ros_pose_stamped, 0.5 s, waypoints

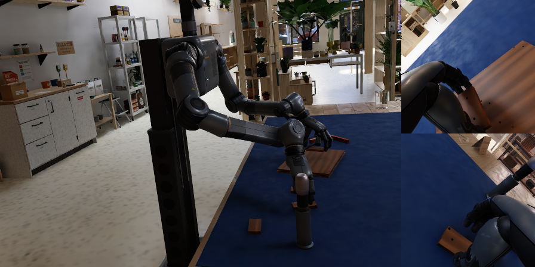R 514 -405 40, 0 0 -100, 23 -97 0, 46, tips 17 15 124, 26 78 125, 6 78 124, -13 40 67. L 555 39 65, 0 0 -100, -96 28 0, 71, tips 16 0 124, 27 -88 125, 6 -88 125, -14 -43 56. Base. Camera 549 -1536 576, -30 92 -25, 95 28 -11
right_pose: {position: {x: 0.5144, y: -0.4047, z: 0.0396}, orientation: {x: -0.993, y: -0.116, z: 0.001, w: 0.002}}
right_gripper: {position: 0.0463}
right_thumb: {thumb_x: 0.0172, thumb_y: 0.0152, thumb_z: 0.1236}
right_index: {index_x: 0.0263, index_y: 0.0776, index_z: 0.1246}
right_middle: {middle_x: 0.0056, middle_y: 0.0784, middle_z: 0.1242}
right_ring: {ring_x: -0.0131, ring_y: 0.0403, ring_z: 0.0669}
left_pose: {position: {x: 0.5549, y: 0.0392, z: 0.0652}, orientation: {x: 0.602, y: -0.799, z: 0.001, w: 0.003}}
left_gripper: {position: 0.0711}
left_thumb: {thumb_x: 0.0165, thumb_y: -0.0004, thumb_z: 0.1239}
left_index: {index_x: 0.0273, index_y: -0.0879, index_z: 0.1250}
left_middle: {middle_x: 0.0056, middle_y: -0.0882, middle_z: 0.1247}
left_ring: {ring_x: -0.0136, ring_y: -0.0433, ring_z: 0.0561}
base: {forward: 0.0000, left: 0.0000, turn_left: 0.000}

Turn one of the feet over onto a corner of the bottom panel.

right_pose: {position: {x: 0.5145, y: -0.4044, z: 0.0396}, orientation: {x: -0.993, y: -0.116, z: 0.002, w: 0.002}}
right_thumb: {thumb_x: 0.0173, thumb_y: 0.0150, thumb_z: 0.1236}
right_index: {index_x: 0.0263, index_y: 0.0774, index_z: 0.1247}
right_ring: {ring_x: -0.0131, ring_y: 0.0403, ring_z: 0.0671}
left_pose: {position: {x: 0.6199, y: 0.1169, z: 0.0734}, orientation: {x: 0.604, y: -0.797, z: -0.006, w: 0.011}}
left_gripper: {position: 0.0561}
left_thumb: {thumb_x: 0.0168, thumb_y: -0.0111, thumb_z: 0.1245}
left_index: {index_x: 0.0273, index_y: -0.0821, index_z: 0.1254}
left_middle: {middle_x: 0.0056, middle_y: -0.0826, middle_z: 0.1243}
left_ring: {ring_x: -0.0134, ring_y: -0.0427, ring_z: 0.0565}
